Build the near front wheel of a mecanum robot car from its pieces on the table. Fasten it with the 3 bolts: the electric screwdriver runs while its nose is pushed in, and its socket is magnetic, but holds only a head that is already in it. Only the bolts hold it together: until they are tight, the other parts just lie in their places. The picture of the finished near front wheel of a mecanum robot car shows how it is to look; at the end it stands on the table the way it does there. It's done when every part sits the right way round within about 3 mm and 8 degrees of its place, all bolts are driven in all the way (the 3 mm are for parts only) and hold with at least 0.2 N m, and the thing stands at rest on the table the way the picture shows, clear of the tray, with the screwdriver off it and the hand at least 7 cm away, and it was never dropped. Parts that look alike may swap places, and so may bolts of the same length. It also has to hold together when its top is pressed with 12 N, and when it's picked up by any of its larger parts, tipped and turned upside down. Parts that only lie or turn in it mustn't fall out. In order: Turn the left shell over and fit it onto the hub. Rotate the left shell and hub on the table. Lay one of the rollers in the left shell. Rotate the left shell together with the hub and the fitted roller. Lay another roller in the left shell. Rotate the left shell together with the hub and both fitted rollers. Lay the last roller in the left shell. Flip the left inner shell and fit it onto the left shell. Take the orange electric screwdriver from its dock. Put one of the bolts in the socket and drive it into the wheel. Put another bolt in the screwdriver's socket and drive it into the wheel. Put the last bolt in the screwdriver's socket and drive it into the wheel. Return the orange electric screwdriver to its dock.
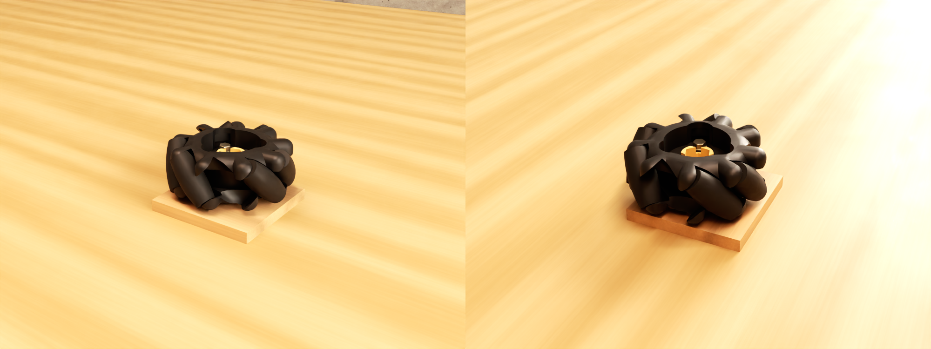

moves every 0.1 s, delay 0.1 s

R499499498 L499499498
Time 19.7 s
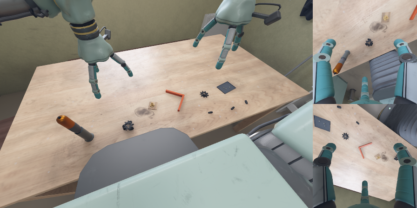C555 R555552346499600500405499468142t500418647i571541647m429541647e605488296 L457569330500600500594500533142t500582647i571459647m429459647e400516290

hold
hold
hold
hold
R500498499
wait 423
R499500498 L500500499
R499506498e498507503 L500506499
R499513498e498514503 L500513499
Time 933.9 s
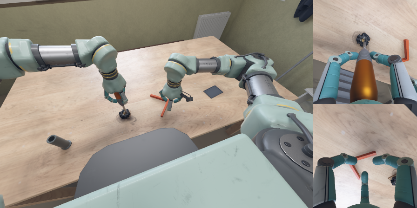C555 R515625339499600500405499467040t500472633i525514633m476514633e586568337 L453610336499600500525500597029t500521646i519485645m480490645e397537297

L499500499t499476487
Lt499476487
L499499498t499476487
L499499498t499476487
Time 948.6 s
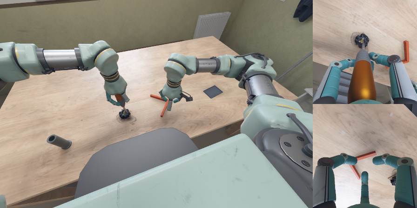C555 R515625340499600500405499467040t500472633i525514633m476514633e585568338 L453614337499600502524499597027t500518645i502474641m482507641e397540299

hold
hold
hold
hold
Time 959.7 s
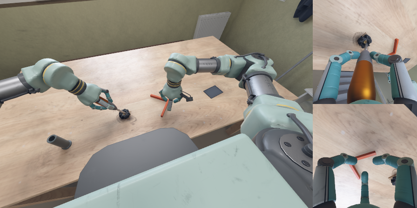C555 R515625340499600500405499467040t500472633i525514633m476514633e586568338 L438615331536592514513481597029t500522646i519489645m479489645e369554272

hold
hold
hold
hold
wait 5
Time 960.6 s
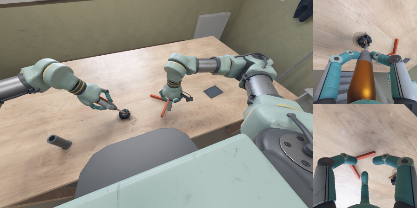C555 R515625340499600500405499467040t500472633i525514633m476514633e586568338 L438615331536592514513481597029t500522646i519489645m478489645e369554272

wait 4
L501499499
L501498499
L500497499m531515480
L499495499
L498492498
L496488497
L495485497t500476487i472516481
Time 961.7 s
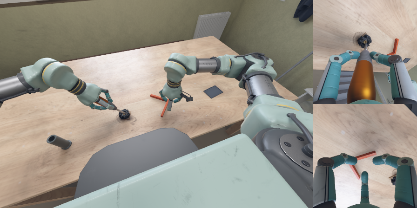C555 R515625340499600500405499467040t500472633i525514633m476514633e586568338 L438615330535593513513481597029t500522646i519489645m479489645e369554272

L494484497
L495487497
L496490497
L498493498
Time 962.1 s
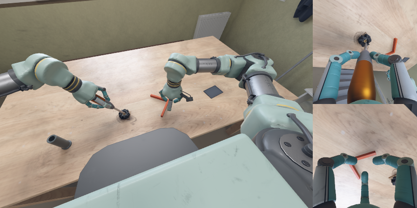C555 R515625340499600500405499467040t500472633i525514633m476514633e586568338 L436611330535593513513481597029t500522646i519489645m479489645e368552271

hold
hold
Lm530516480
hold
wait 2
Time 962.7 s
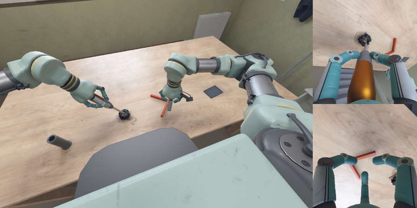C555 R515625340499600500405499467040t500472633i525514633m476514633e586568338 L436609330535593513513481597029t500522646i519489645m479489645e367551270

Li471515480
hold
Lm530517480
hold
hold
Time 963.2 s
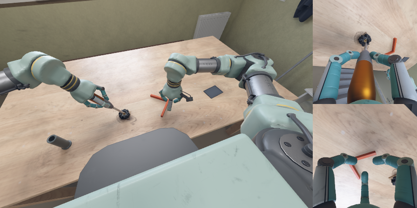C555 R515625340499600500405499467040t500472633i525514633m476514633e586568338 L436609330535593513513481597029t500521646i519489645m479489645e367551270

hold
hold
hold
hold
hold
Lm530516480
hold
hold
hold
hold
hold
Lm531516480
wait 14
Lm531515480
hold
hold
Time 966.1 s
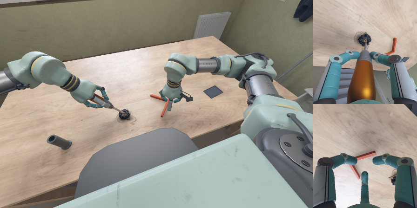C555 R515625340499600500405499467040t500472633i525514633m476514633e586568338 L436609330535593513513481597029t500521646i519489645m479489645e367551270

hold
hold
hold
Lm530516480
hold
hold
hold
hold
hold
hold
hold
hold
hold
hold
hold
Lt500477488
hold
hold
hold
hold
hold
hold
hold
hold
Li471515480
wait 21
Lm531515480
Li471516479
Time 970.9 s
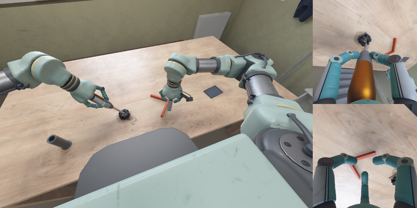C555 R515625340499600500405499467040t500472633i525514633m476514633e586568338 L436609330535593513513481597029t500521646i519489645m479489645e367551270

hold
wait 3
Li470515479
hold
hold
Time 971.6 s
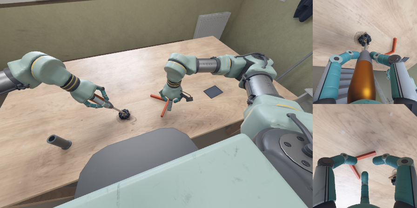C555 R515625340499600500405499467040t500472633i525514633m476514633e586568338 L436610330535593513513481597029t500521646i519489645m479489645e367551270

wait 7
Lm530516480
hold
hold
L499497498
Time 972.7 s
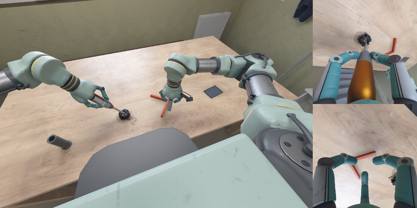C555 R515625340499600500405499467040t500472633i525514633m476514633e586568338 L436610330535593513513481597029t500521646i519488645m479489645e367551270

L496495496500499501500
L491491492499499503500m531515480
L483485487498498506500
L475478481496498508500
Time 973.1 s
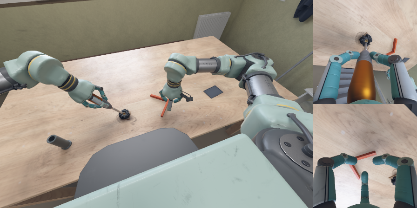C555 R515625339499600500405499467040t500472633i525514633m476514633e586568337 L434608328534593513513482597029t500521646i519488645m479489645e367550269

L466472476495497511500
L460467472494496513500
L456465469494495514500
L455464469494495515500
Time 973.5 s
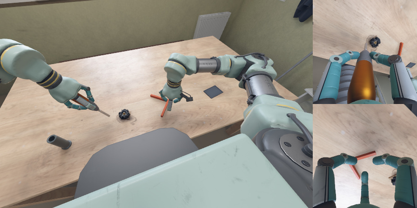C555 R515625339499600500405499467040t500472633i525514633m476514633e586568338 L422600321521597509511489599029t500521646i519488645m479489645e364542263

L454465469494496515500
L455466469493496515500
L457470470494496513500
L458475470495496511500
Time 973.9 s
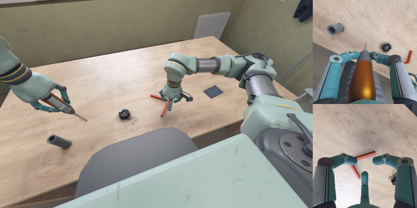C555 R515625340499600500405499467040t500472633i525514633m476514633e586568338 L407589311505600503507497600029t500521646i519488645m479489645e362532254

L459482471496498508500i471516479
L460488472497499506500
L462494473
L464499475
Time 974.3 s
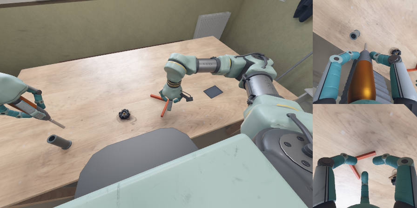C555 R515625340499600500405499467040t500472633i525514633m476514633e586568338 L393584301496600499504501600029t500521646i519488645m479489645e359528243

L469502478
L473505481
L481506486
L488507490
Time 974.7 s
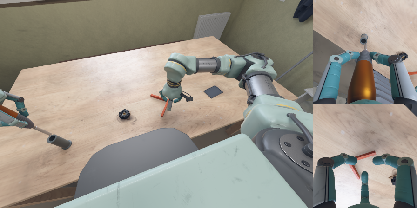C555 R516625340499600500405499467040t500472633i525514633m476514633e586568338 L382585294495600498504502600029t500521646i519488645m479489645e357531232

L495506494
L499504497
hold
L501499499
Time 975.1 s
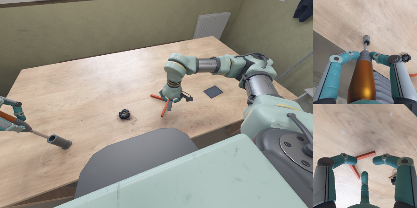C555 R516625340499600500405499467040t500472633i525514633m476514633e586568338 L380588293495600498505502600029t500521646i519488645m479489645e356533229

hold
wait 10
Lm532514480
hold
Lt500478489
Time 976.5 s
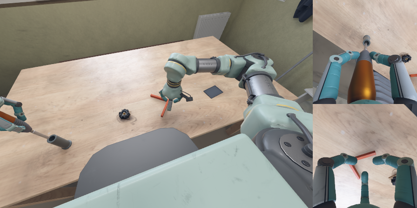C555 R515625340499600500405499467040t500472633i525514633m476514633e586568338 L380588293495600498504502600029t500521646i519489645m479489645e356533229

hold
Lm531515480
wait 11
L501498499
L501499500
L502502500
L502506500
L503511500
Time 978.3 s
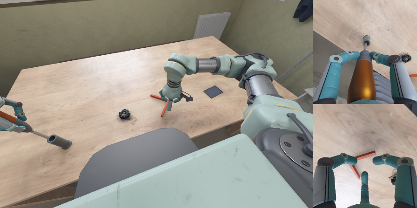C555 R515625340499600500405499467040t500472633i525514633m476514633e586568338 L380589293495600498504502600029t500521646i519489645m479489645e356533229

L502517500i470516478
L502522500
L502526499
L502529499
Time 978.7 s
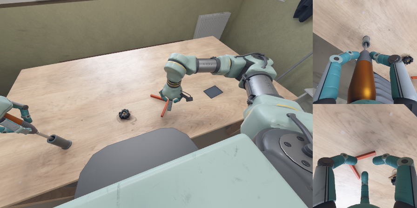C555 R515625340499600500405499467040t500472633i525514633m476514633e586568338 L380595293495600498504502600029t500521646i519489645m479489645e355536229

L501531499
L501531500
L501530499
L502525499
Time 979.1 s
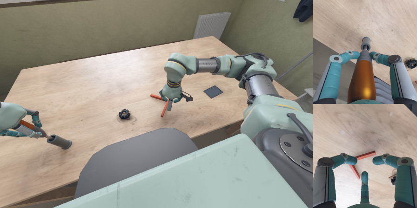C555 R515625340499600500405499467040t500472633i525514633m476514633e586568338 L380605293495600498504502600029t500521646i519489645m479489645e354540230

L501519499
L501511499
hold
L501500499
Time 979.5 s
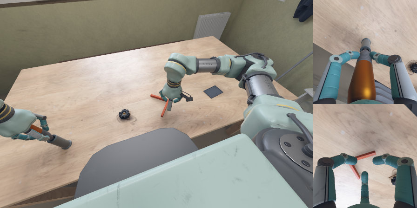C555 R516625340499600500405499467040t500472633i525514633m476514633e586568338 L380614293495600498505502600029t500521646i519489645m479489645e354544231

hold
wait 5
L501498499
L501500499
L501501499
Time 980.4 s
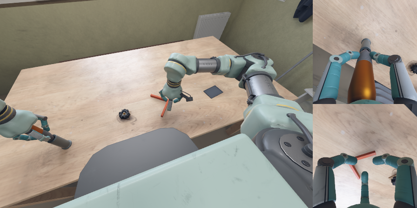C555 R515625340499600500405499467040t500472633i525514633m476514633e586568338 L380614293495600498504502600029t500521646i519489645m479489645e354544231

L501502500
L501502500
L501502500
L501501499
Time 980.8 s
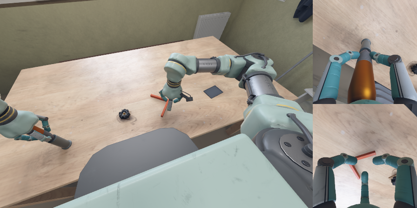C555 R515625340499600500405499467040t500472633i525514633m476514633e586568338 L380616293495600498504502600029t500521646i519489645m479489645e354545231

L501501499
L501501499
L501497499
hold
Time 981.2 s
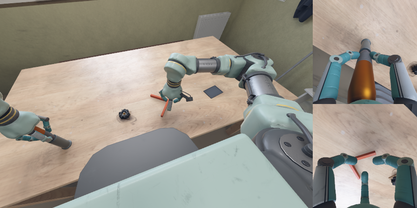C555 R515625340499600500405499467040t500472633i525514633m476514633e586568338 L380617293495600498504502600029t500521646i519488645m479489645e354545231

hold
hold
hold
hold
hold
hold
hold
hold
hold
hold
hold
Lm532514480
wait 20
L501499499t500482492i474513483m526512485
Lt500493497i489505495m511505496
Lt500501500i501500500m499500500
Lt500502500i502499500m499499500
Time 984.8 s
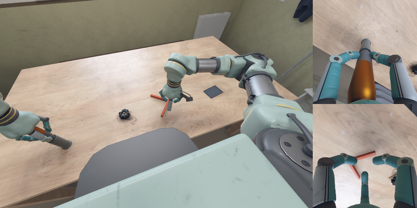C555 R516625340499600500405499467040t500472633i525514633m476514633e586568338 L380616293495600498504502600031t500522646i520488645m478488646e354545231

Lt500503500i502499500m498498500
Lt500503500i503498500m497498500
Lt500512500i510494500m490493500
Lt500517500i515492501m487492500
Lt500515500
